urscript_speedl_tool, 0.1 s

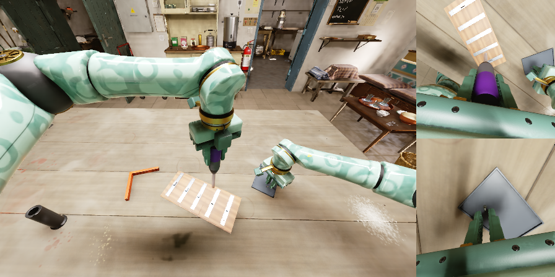R 269 552 306, 6 100 3, -46 0 89, 12. L 17 296 242, 1 100 -1, 91 0 41, 33. Base. Camera 1339, 0 68 73, 100 0 0

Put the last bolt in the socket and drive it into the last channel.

speedl(in_tool([-0.018, -0.005, -0.010, -0.01, 0.03, 0.00]), a=5) # right
rq_move(220) # right
speedl(in_tool([0.000, 0.000, 0.000, 0.00, 0.00, 0.00]), a=5) # left
rq_move(201) # left
set_base([0.000, 0.000, 0.00])
